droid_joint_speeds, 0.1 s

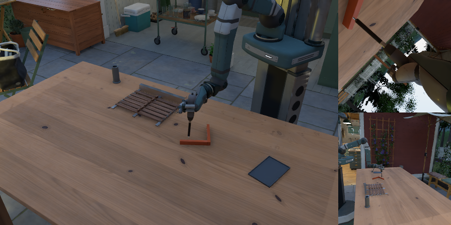R joints -13 59 117 -82 -92, 658 104 192, 91 -40 -4, 40 91 -6, 0, tips 35 64 103, 20 38 67, 5 36 69. Torso joints 710. Base. Camera 1239 1015 880, -43 -71 -55, -85 52 -1

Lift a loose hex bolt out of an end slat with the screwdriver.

[0.02, 0.07, 0.00, -0.07, 0.00, 1.00, 0.000, 0.000, 0.000, 0.000, 0.000, 0.000, 0.009, -0.007, -0.007, 0.000, 0.000, 0.000, 0.00]
